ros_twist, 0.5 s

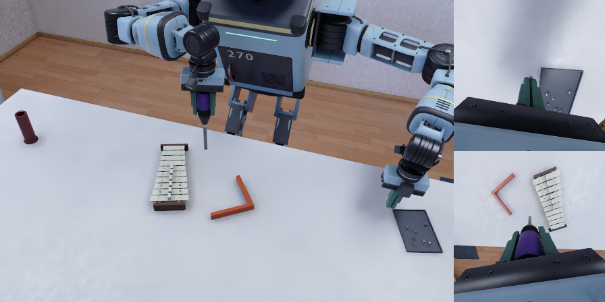R 494 -35 268, 4 1 -100, 26 -96 0, 38. L 465 519 55, 0 -11 -99, -12 99 -11, 2. Base. Camera 1372 341 965, -70 -25 -67, -33 94 0

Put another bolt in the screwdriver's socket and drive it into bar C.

right_twist: {linear: {x: 0.000, y: 0.000, z: 0.000}, angular: {x: 0.00, y: 0.00, z: 0.00}}
right_gripper: {position: 0.001}
left_twist: {linear: {x: 0.008, y: -0.233, z: 0.011}, angular: {x: -0.55, y: 0.17, z: 0.60}}
left_gripper: {position: 0.000}
cmd_vel: {linear: {x: 0.000, y: 0.000}, angular: {z: 0.000}}
